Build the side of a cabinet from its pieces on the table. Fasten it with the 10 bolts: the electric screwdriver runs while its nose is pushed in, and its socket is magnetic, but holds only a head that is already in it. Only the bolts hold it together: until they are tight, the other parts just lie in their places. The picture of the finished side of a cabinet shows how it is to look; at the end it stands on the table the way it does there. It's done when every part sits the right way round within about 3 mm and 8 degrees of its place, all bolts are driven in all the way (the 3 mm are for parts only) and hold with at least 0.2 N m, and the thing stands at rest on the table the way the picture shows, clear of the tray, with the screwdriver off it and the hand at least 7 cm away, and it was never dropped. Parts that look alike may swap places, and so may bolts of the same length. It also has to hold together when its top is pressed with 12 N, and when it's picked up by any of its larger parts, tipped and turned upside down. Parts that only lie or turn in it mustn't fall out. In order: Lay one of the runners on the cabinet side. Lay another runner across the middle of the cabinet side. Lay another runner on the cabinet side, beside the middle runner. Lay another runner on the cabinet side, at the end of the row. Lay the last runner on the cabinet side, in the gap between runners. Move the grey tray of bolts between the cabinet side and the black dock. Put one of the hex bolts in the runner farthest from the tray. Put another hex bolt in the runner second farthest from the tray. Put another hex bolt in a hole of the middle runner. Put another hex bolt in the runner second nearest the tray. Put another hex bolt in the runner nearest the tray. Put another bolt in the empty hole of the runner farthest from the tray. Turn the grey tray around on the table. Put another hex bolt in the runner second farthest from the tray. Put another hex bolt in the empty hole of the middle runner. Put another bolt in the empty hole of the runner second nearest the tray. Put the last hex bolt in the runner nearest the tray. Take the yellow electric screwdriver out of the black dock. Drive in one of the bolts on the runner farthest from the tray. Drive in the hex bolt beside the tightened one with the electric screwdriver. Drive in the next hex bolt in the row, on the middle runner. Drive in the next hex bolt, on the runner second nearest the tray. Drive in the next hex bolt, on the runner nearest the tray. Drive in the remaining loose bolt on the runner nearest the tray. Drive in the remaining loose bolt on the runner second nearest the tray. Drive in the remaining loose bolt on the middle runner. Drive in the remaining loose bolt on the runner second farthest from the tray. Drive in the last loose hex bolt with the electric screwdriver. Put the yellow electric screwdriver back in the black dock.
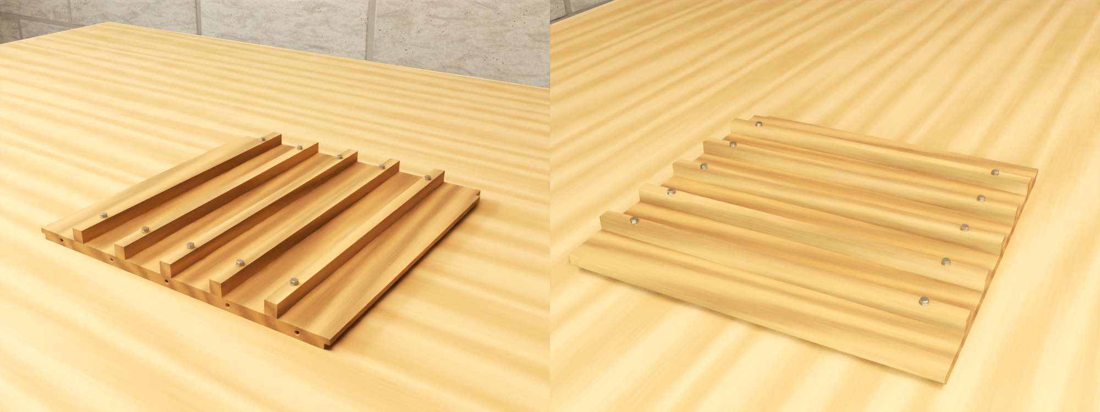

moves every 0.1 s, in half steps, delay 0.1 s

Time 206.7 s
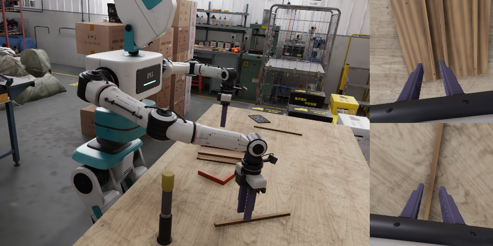C520 R563660471500600500530500405036e489580472 L561635628500600500482501402038e515574687

R500510502
R500508502
R500508500
R500510500
R500510502
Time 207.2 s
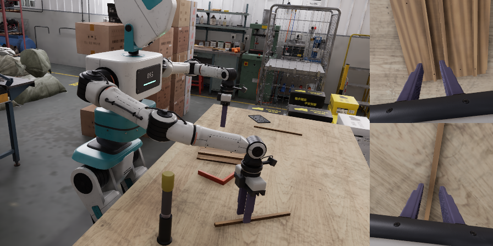C520 R563662472500600500530500405036e489582473 L561635628500600500482501402038e515574687

R501510502
R502510500
R500508500
hold
hold
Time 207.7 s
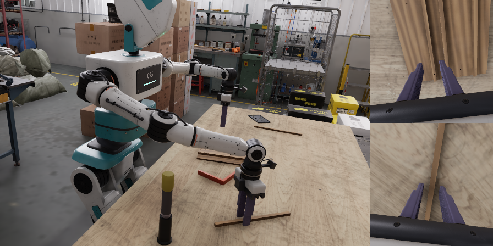C520 R564665472500600500530500405036e490583474 L561635628500600500482501402038e515574687

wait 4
R500502500500500500464
hold
R500500500
hold
hold
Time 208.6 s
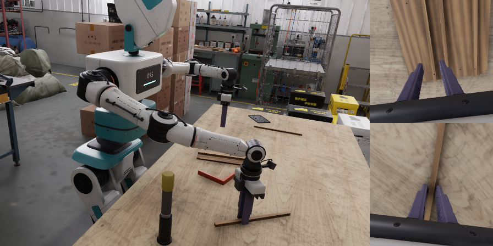C520 R563665472500600500530500405011e490583474 L561635628500600500482501402038e515574687

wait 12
R500496500
R500480500
R502460500500498498500
R501442502
R499434506500494498500
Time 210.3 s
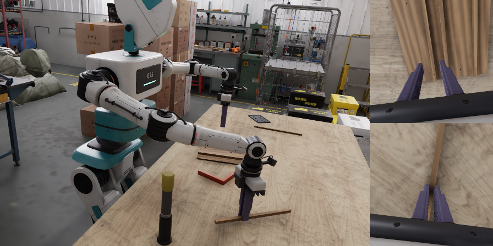C520 R564661472501600500530499405011e489581472 L561635628500600500482501402038e515574687

R499438514499488494500
R497450524498484491500
R497466532497478487500
R497480540495472485500
R496484544496470483500
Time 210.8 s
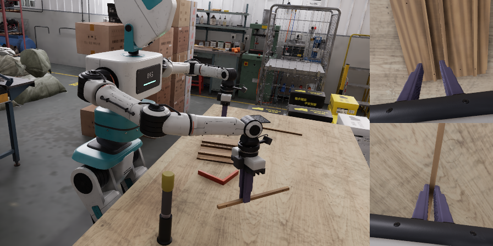C520 R563646477509600498542495409011e484575463 L561635628500600500482500402038e515574687

R496484546498470481500
R494484546498468483500
R494486546498468483500 L500500498498500500500
R494486546496470483500 L500496492498502501500
R493486548496470483500 L498490483497506503505
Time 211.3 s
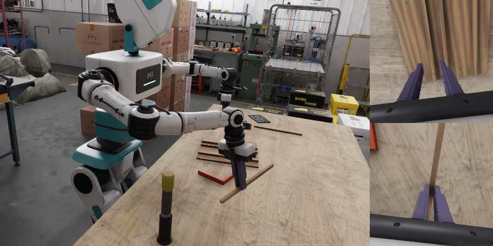C520 R562642489526597499565482426011e477574456 L561635628500600500482500402038e515573687

R493486548498470483500 L499482469492512506500
R495486548498468483500 L498474454487516511500
R496486546496468481500 L497466444486520515500
R494484546496470481500 L496462436484524515497
R494484546496470483500 L495460431482526516500
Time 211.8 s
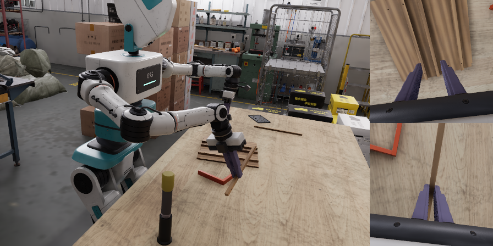C520 R560638502542591506579467449011e472575452 L560629618491599492471490405043e521576682

R495484548496470483500 L496460429482526516500
R495486548498468483500 L498460430482526516500e543504446
R494484546498468481500 L496460429482526516500e543490446
R493482548496470481500e491498494 L494458429482524516500e541478448
R493482550496470483500 L492456428482524516500e537472445
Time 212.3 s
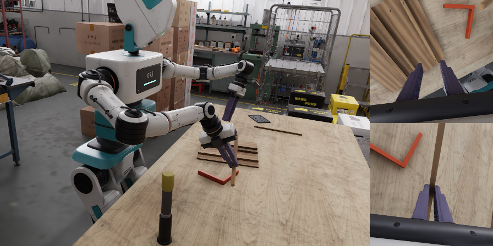C520 R558633515554582517583451474011e469576450 L559618599472594480452468419040e533578668

R493480548496468483500 L493454431482526516500e536468443
R489484547496468483500 L495456431482526516500e532468440
R491484547496470481500 L497456432482524516500e529472435
R493482550498470481500 L495462433484522515500e525474436
R493486550498470483500 L487478442487520513500
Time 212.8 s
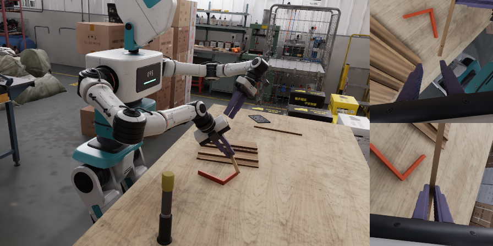C520 R556628528561573530577436501011e468575449 L558606579452584474441447439040e543570651

R493482548496470483500 L482494453490514510500e511498461
R492482545496472483500 L476514464492508506500
R491488541497474485500 L469532472495504503500
R495492532498480489500 L468542478498502501500
R497492520500488492500 L471540485
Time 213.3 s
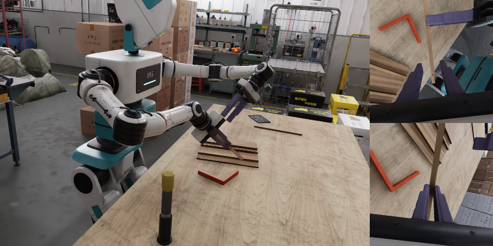C520 R554624541562565545562425522011e469576450 L552606567442577474439437451040e545570642

R498496510499494496500 L476532490
R500500502 L481522494
L491510496
hold
L500500500
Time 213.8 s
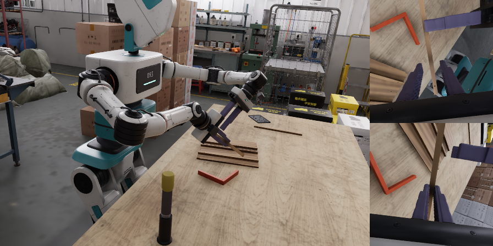C520 R554624544561563548558423527011e469576450 L547614564441577473439437452040e545575644

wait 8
L496504499
L492508498
L489514495
L485518493
L483520494
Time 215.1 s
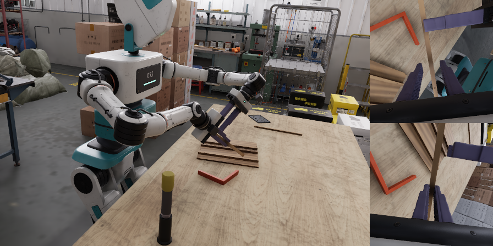C520 R554623544561563548558423527011e469576450 L545616564441577473439437452040e544576644

L482520496
L487516495
L491512496
hold
hold
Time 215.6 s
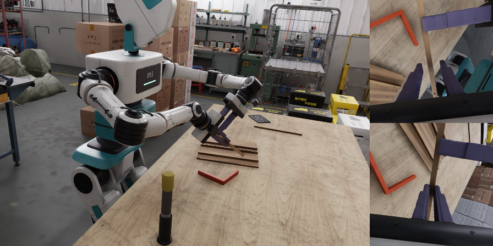C520 R554624544561563548558423527011e469576450 L541620562441577473439437452040e544578645

L500500500500500500460
hold
hold
hold
hold
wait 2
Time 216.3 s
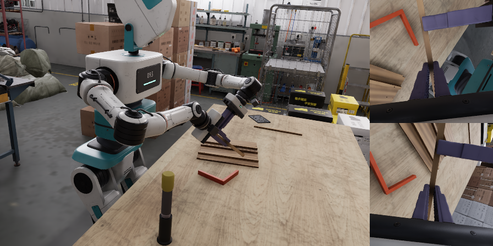C520 R554623544561563548558423527011e469576450 L541621562442577473439437452010e544578645

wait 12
R500500500500500500525
hold
hold
hold
hold
hold
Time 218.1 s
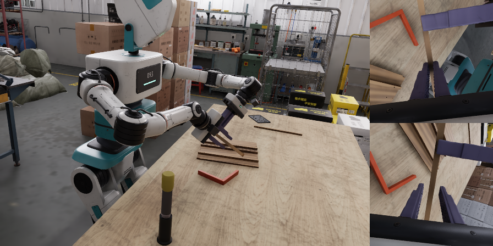C520 R554623544561563548558423527036e469576450 L541620562441577473439437452010e544578645

hold
R493494496
R482484488 L502500500
R469472474 L505492505
R457466463500500502540 L512482509
R450468451497500505540 L522478521501496496500
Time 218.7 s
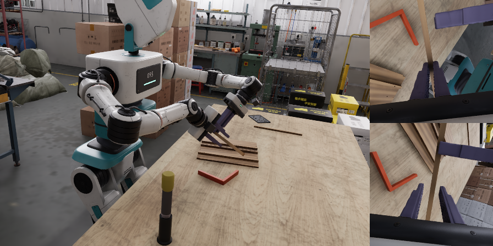C520 R549619540561563548558423526036e465574447 L542619563441577473439437452010e544578645

R444474440492500508540 L528482537506492493500
R440486433489500514540 L531494554510486492500e490478545
R437500426488500518540e432466474 L527510570513482489500
R436510420487500522540 L524522582516478485500e469488571
R437514418484500523528 L523530589518476484500
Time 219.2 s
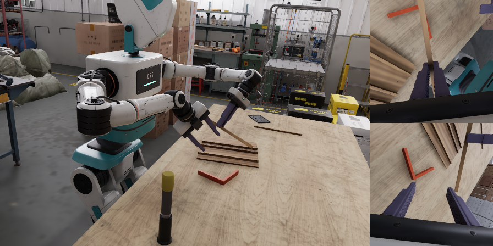C520 R533615522554573542566432532082e448566438 L549618577451583473441446440010e541573655

R435518417482500523500 L522540591519474482500
R435512417482500523500 L522540591519474482500
R435512417484500523500 L520540591520474484500
R439512418484500523500 L523538589520472484500
R439514416482500523500 L524538594519472482500
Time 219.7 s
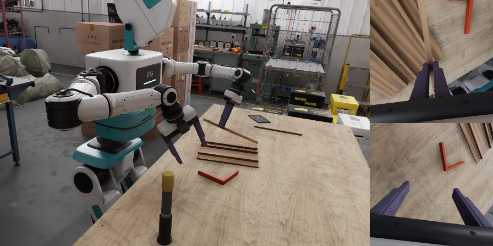C520 R515618499538588530578453540099e430562435 L555628602472594479452468418010e529571674

R437514418482500523500 L523538598519474482500
R437512418482500523500 L520538599519474482500
R438514414482502523500 L519538597521474482500
R438514412482502523500 L519540588518476484500
R437512416482500523500 L517542578515480487500
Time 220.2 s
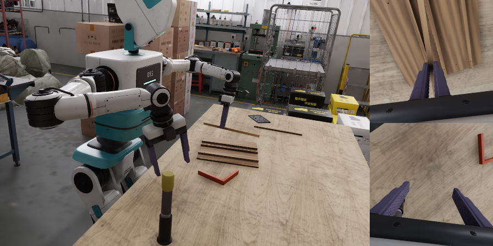C520 R498622476520597515586476546099e418562435 L560639629493599492472490405010e515569687

R440510421484500523500 L515544559510484490500
R445510426485500521500 L513548540508488492500
R455510438486502517500 L509550523505494495500
R465508455489502512500 L504548509
R478506472494500509500 L500542500
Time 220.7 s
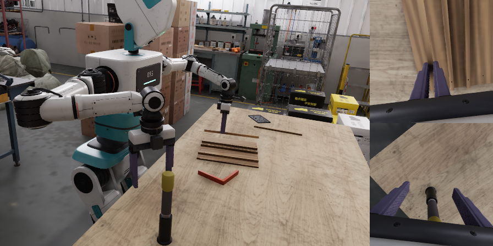C520 R484624457502600502588497547099e410563436 L564652641500600500482500402010e510568691

L499530498
L498518500
hold
L500502500
R500500500
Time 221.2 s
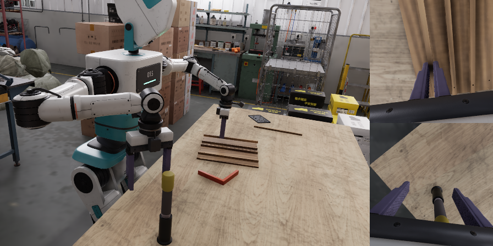C520 R482625455500600501588500547099e410563437 L563658641500600500482500402010e511570690

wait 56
L500502500
L497506497502500499500
L495512497
L496514499
L500510500
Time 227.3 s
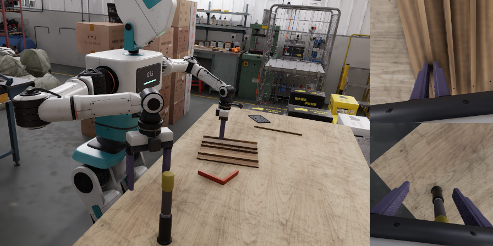C520 R482625455500600501588500547099e410563437 L563660640501600501482501402010e511570690

L500504500
hold
hold
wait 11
L501504502
L501504502499500498500
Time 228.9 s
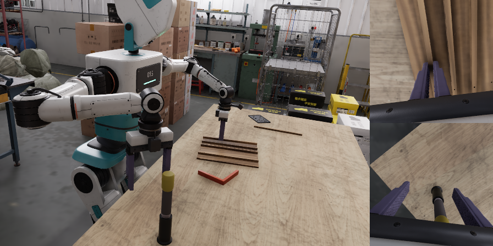C520 R482625455500600501588500547099e410563437 L563661640501600501482501402010e511571690

hold
hold
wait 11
L500502500
L500506500
L500508500
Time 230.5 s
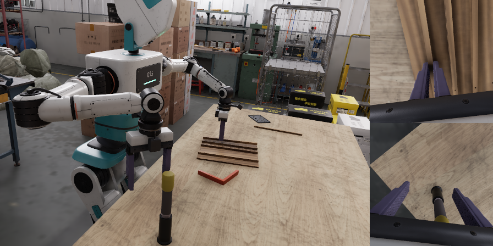C520 R482625455500600501588500547099e410563437 L563661641502600500482500402010e511570690

L500506500
L500506502
L500506502
L500508502
L500510502
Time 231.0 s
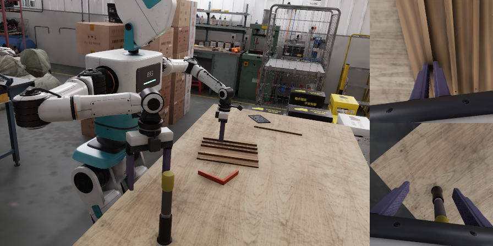C520 R482625455500600501588500547099e410563437 L563662640501600500482500402010e511571690

L500500500500500500500
hold
hold
L500500502
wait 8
L500500500500500500528
hold
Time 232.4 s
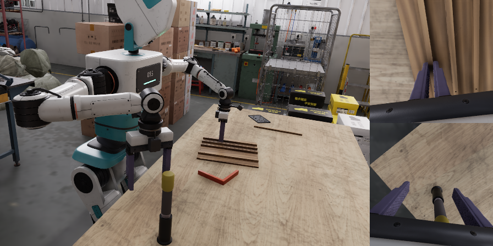C520 R482625455500600501588500547099e410563437 L563662641502600500482500402010e511571690

L500500502
hold
hold
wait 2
L500494498
L499486498
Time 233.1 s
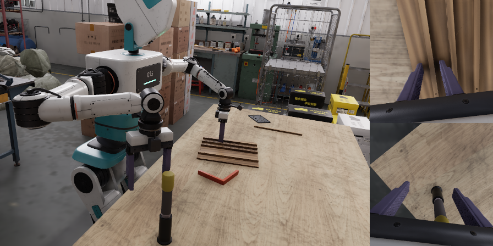C520 R482625455500600501588500547099e410563437 L563662641502600500482500402038e511571690

L498470500
L500456500
L500442500
L498432500
L499428498
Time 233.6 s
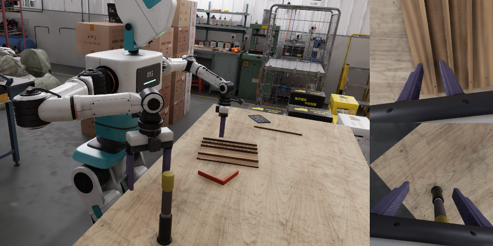C520 R482625455500600501588500547099e410563437 L563653641502600500482500402038e509568691

L500428498
L500442500
L500460500
L500478500
hold
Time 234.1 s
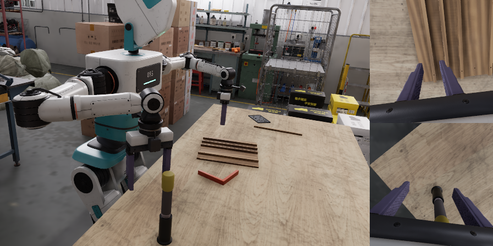C520 R482625455500600501588500547099e410563437 L562636640502600500482500402038e507566693

hold
hold
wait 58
L500498498
R504492509 L502488490500498500500
R510480521 L502476482
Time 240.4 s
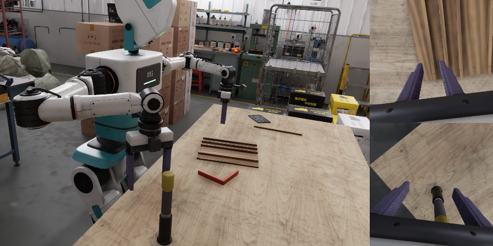C520 R482625455500600501588500547099e410563437 L562635640502600500482500402038e507566692

R517468535 L502460472500496500500
R521458544 L502446464500494502500
R524452549 L502438457500494502500
R526448547 L500434455501494502500
R530448531 L500432455501492502500
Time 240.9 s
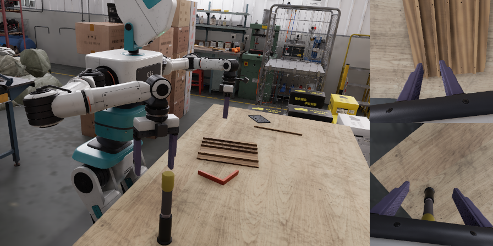C520 R486615465500600500588500547099e419560435 L563623632501600500486500401038e514567688

R532448512 L504430456500492500500e543490465
R536448488 L504430454500494500500
R536448467 L503432453500494502500e542478458
R535452457e526484504 L502436455500494502500e536468461
R535456457 L504442458500494500500e528458466
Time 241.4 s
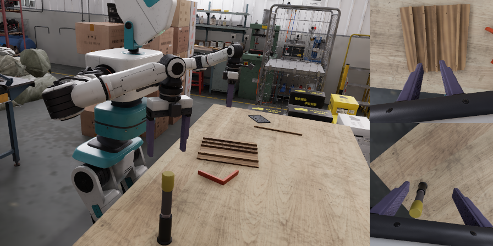C520 R495601465499600501588500547099e430554436 L564603619500600500493500400038e526564678

R527466465 L502452466500494500500e521464470
R520472474 L502464474
R509486486 L501482488e507482489
L501494496
hold
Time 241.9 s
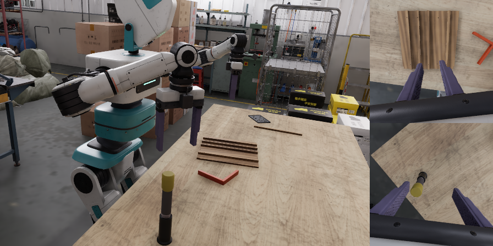C520 R502592457499600501588500547099e436552437 L564592611500600500497500400038e532556671

hold
hold
hold
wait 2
L500500498 B499500497
R495500497500502500500 L502500492 B498500491
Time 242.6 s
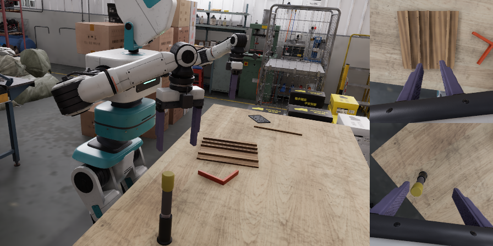C520 R502592457500600501588500547099e435552437 L565592611500600500497500400038e531555671

R485500493500504500500 L504500484500502500500 B496500484
R478500489500504500500 L505500477500506500500 B494500477
R475500486500506500500 L504500472500506500500 B492500470
R472500487500506500500 L504498472500506500500 B490500463
R472500489500506500500 L504498472500506500500 B488501457
